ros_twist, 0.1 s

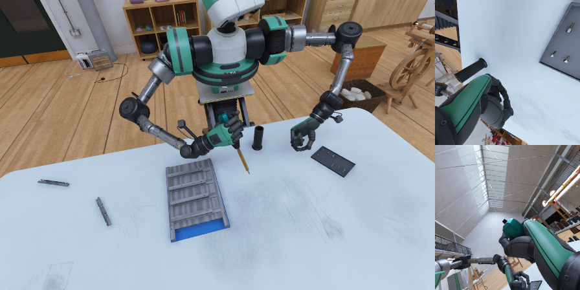R 424 -42 267, -43 89 16, 74 24 63, 0, tips 36 66 102, 20 36 71, 5 34 71, -9 29 68, -21 28 67. L 484 188 84, 77 -46 -45, 64 46 61, 0, tips 18 -41 103, 19 -53 104, 6 -43 70, -10 -40 62, -21 -39 56. Base. Camera 956 -221 694, -70 12 -71, 21 98 -5

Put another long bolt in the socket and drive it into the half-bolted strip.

right_twist: {linear: {x: 0.090, y: -0.061, z: -0.004}, angular: {x: -0.07, y: 0.32, z: -0.37}}
right_gripper: {position: 0.000}
right_thumb: {thumb_x: 0.000, thumb_y: 0.000, thumb_z: 0.000}
right_index: {index_x: 0.000, index_y: 0.000, index_z: 0.000}
right_middle: {middle_x: 0.000, middle_y: 0.000, middle_z: 0.000}
right_ring: {ring_x: 0.000, ring_y: 0.000, ring_z: 0.000}
right_little: {little_x: 0.000, little_y: 0.000, little_z: 0.000}
left_twist: {linear: {x: -0.005, y: 0.102, z: -0.016}, angular: {x: 0.29, y: 0.58, z: 0.00}}
left_gripper: {position: 0.000}
left_thumb: {thumb_x: 0.000, thumb_y: 0.000, thumb_z: 0.000}
left_index: {index_x: 0.000, index_y: 0.000, index_z: 0.000}
left_middle: {middle_x: 0.000, middle_y: 0.000, middle_z: -0.017}
left_ring: {ring_x: 0.001, ring_y: 0.001, ring_z: -0.015}
left_little: {little_x: 0.000, little_y: 0.000, little_z: 0.000}
cmd_vel: {linear: {x: 0.000, y: 0.000}, angular: {z: 0.00}}
